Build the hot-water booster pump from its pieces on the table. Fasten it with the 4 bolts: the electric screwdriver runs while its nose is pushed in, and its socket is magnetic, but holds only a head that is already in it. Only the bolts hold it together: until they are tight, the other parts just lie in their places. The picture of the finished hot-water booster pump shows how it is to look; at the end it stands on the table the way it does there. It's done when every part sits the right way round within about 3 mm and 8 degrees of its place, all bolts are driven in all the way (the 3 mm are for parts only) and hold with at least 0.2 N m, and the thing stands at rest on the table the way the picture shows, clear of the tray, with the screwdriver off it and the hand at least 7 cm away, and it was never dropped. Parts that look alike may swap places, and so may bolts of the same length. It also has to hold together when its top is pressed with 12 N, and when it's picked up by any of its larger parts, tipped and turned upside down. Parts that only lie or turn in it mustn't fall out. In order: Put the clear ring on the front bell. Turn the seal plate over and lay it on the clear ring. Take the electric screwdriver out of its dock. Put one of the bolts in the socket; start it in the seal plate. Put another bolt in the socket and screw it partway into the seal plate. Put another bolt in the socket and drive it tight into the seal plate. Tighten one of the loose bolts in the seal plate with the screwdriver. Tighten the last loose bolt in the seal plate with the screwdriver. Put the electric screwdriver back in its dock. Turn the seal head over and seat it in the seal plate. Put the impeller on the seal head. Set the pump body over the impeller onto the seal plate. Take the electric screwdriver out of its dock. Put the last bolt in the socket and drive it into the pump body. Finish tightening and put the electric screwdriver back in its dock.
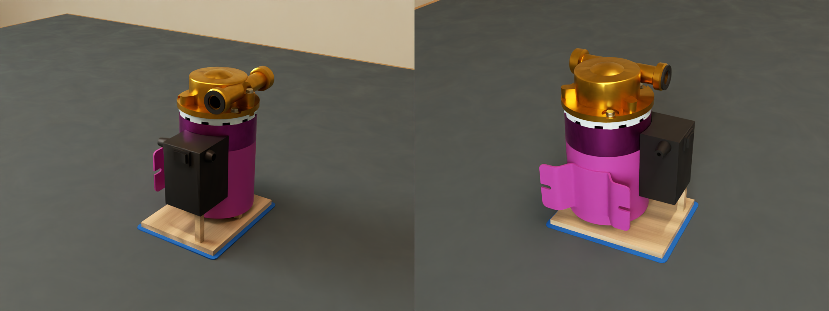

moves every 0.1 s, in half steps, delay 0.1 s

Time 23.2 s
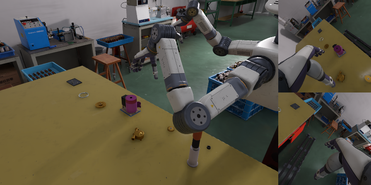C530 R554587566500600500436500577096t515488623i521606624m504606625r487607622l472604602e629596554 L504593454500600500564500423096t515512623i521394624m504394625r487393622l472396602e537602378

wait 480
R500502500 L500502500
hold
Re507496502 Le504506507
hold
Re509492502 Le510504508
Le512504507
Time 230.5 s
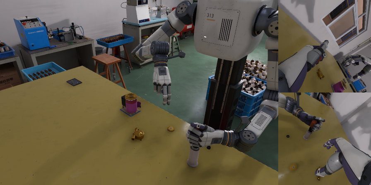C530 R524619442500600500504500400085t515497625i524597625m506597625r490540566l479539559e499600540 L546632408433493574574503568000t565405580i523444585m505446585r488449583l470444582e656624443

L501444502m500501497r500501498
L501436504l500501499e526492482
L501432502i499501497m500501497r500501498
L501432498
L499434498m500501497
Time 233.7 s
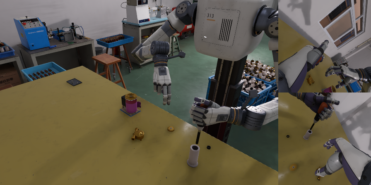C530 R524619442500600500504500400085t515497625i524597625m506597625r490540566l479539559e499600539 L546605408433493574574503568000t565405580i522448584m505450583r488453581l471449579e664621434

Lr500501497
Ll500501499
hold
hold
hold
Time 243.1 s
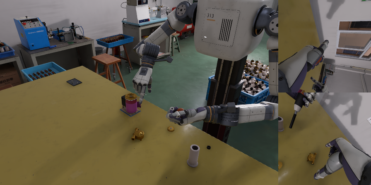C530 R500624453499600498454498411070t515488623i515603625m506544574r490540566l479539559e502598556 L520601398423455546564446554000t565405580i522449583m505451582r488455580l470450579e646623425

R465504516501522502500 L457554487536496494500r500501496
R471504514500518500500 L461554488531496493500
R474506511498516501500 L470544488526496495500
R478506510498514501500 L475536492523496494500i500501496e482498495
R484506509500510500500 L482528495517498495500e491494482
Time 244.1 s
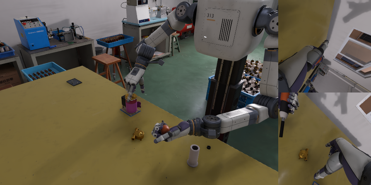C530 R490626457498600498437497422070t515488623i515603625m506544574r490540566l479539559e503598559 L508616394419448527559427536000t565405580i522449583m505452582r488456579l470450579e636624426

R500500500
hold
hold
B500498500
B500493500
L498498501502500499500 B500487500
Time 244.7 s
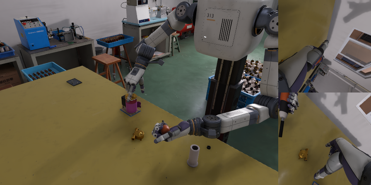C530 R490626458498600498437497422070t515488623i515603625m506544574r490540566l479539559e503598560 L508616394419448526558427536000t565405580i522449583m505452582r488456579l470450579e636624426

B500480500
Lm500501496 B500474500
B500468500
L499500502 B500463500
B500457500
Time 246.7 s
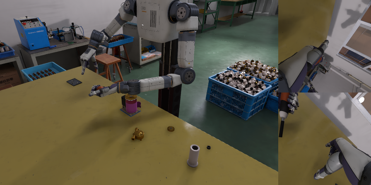C530 R410626546498600498437497422070t515488623i515603625m506544574r490540566l479539559e423598647 L427616482419448526559427535000t565405580i522449583m505452582r488456579l470450579e556624513

B500425499
B499427500
B500429500
B501433500
B500436500
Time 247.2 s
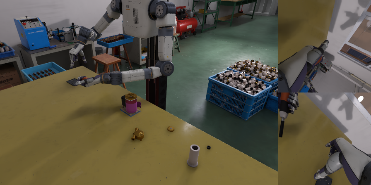C530 R384626574498600497437497422070t515488623i515603625m506544574r490540566l479539559e398598675 L402616510419448526559427535000t565405580i522449583m505452582r488456579l470450579e530624540

B499439500
B500444500
B501448500
B500453500
B499458500
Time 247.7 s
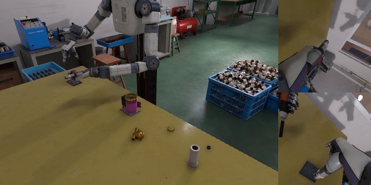C530 R365626594498600498437497422070t515488623i515603625m506544574r490540566l479539559e379598696 L383616530419448526559427535000t565405580i522449583m505452582r488456579l470450579e511624562

B500464500
B501470500
B500475500
B499482500
B500487500
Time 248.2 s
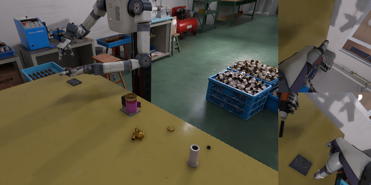C530 R356626605498600498437497422070t515488623i515603625m506544574r490540566l479539559e370598705 L373616541419448526558427535000t565405580i522449583m505452582r488456579l470450579e503624571

hold
hold
hold
hold
hold
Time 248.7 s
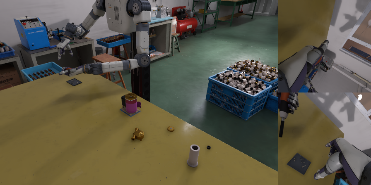C530 R355626606498600498437497422070t515488623i515603625m506544574r490540566l479539559e368598708 L372616542419448526559427535000t565405580i522449583m505452582r488456579l470450579e501624573

hold
hold
hold
hold
hold
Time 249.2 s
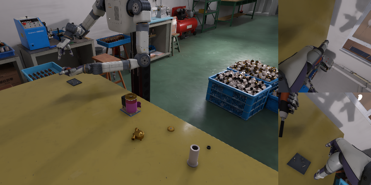C530 R354626606498600498437497422070t515488623i515603625m506544574r490540566l479539559e368598708 L372616542419448526559427535000t565405580i522449583m505452582r488456579l470450579e500624573

hold
hold
hold
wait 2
R500504500t500510501i500494501 L500500500
R502520499t500516500i500488501 L501510498
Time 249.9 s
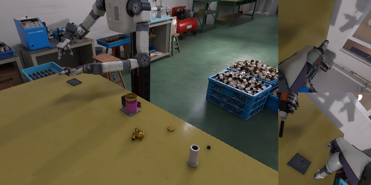C530 R354626606498600498437497422068t515490624i515602625m506544574r490540566l479539559e368598708 L372616542419448526559427535000t565405580i522449583m505452582r488456579l470450579e500624573

R505542496t500515498i500489500 L502524493e497502505
R509568493t500511493 L506542490e495502505
R510584491t501512486i500492489 L509552487
R511596489t501510485i501488482 L511562487
R511600489t501512489i501489484 L509562489
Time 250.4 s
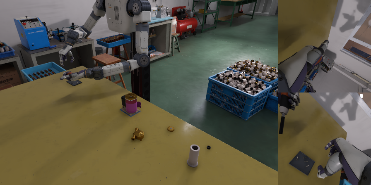C530 R356641604498600498437497422037t516512614i515585621m506544574r490540566l479539559e372602708 L373625540419448526559427535000t565405580i522449583m505452582r488456579l470450579e499624576

R510596491t501512495i501491491 L507558494
R506584492t501511498i501490498 L505550496500500500500
R503570495t501511500i501488500 L503544497
R505558495t500506500i501488500 L503536497
R503544497i500495500 L500526500
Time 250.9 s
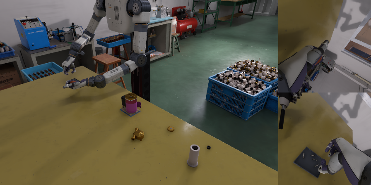C530 R358664602498600498437497422011t517529607i517566608m506543574r490540566l479539559e381610705 L375639538419447527559427535000t565405580i522449583m505452582r488456579l470450579e493625582

R503532497t500504500i501495500 L498518501
R502518499t500502500i500499500
Rt500500498i501492497m500500499r500500499l500500499 L500502500
Rt501509494i503484492m500500497r500500497l500501498
Rt502517489i504479487m500500497l501500497
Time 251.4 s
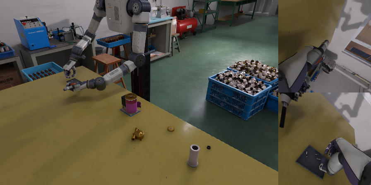C530 R358668602498600498437497422002t517533605i519556605m506543573r490540565l479539558e382611705 L375642538419447526559427535000t565405580i522449583m505452582r488456579l470450579e491625583

Rt502518490i503484490m500500497r500500497l501500497
Rt499497503i498510506m500500503r500500502l500500502
Rr500500502
R500500500t500495503i498509504m500500502
Rt500497502i499504501m500500501r500500501
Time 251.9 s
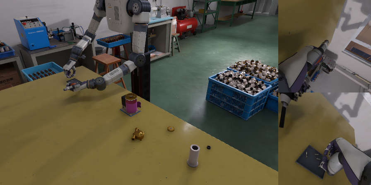C530 R358668602498600498437497422000t517537605i519558608m506543574r490540565l479539559e382611705 L375642538419447526559427535000t565405580i522449583m505452582r488456579l470450579e491625583

hold
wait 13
R501508502
R499524502501502502500e501502498
R499536504
R499538502
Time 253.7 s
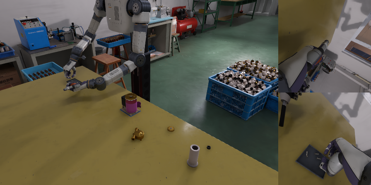C530 R358671602498600498437497423002t517535606i518560608m506543574r490540566l479539559e383611704 L375642538419447526559427535000t565405580i522449583m505452582r488456579l470450579e491625583

R499534502
R498530501
R500520500
hold
R500502500
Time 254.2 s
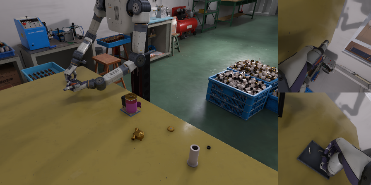C530 R358679602497600498437497423002t517535606i518560608m506543574r490540566l479539559e384613703 L375642538419447526559427535000t565405580i522449583m505452582r488456579l470450579e491625583

hold
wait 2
R500502500
R500504500
R500506500
R501508502
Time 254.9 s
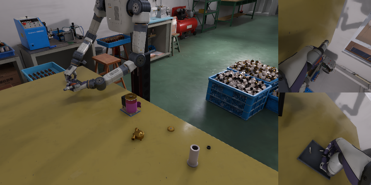C530 R357679602497600498437497423002t517535606i518560607m506543574r490540566l479539559e385613703 L375642538419447526559427535000t565405580i522449583m505452582r488456579l470450579e491625583

R503510503502500499500
R506508507
R509508510i499501501
R508508512i499500502
R508508512
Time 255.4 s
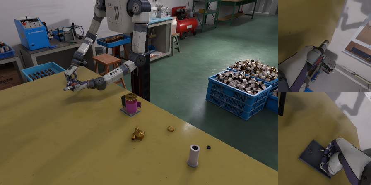C530 R358679603497600498437496423003t517535606i518561608m506543574r490540566l479539559e385613704 L375642538419447526559427535000t565405580i522449583m505452582r488456579l470450579e491625583

R508508512
R510508512
R507508511
R507508509i500499501
Ri500499500
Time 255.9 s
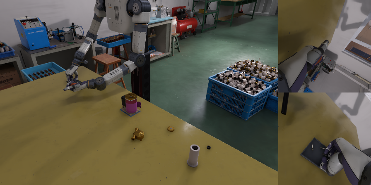C530 R360680605497600498437497423002t517535606i518560608m506543574r490540566l479539559e386613705 L375642538419447526559427535000t565405580i522449583m505452582r488456579l470450579e491625583

Rt500502499i500497499m500500499
Rt501504498i501495498m500500497r500501498l500500498
R501508504t501505498i501494497r500500497
Rm500500497l501500497
Rt501503500m500500497r500500497
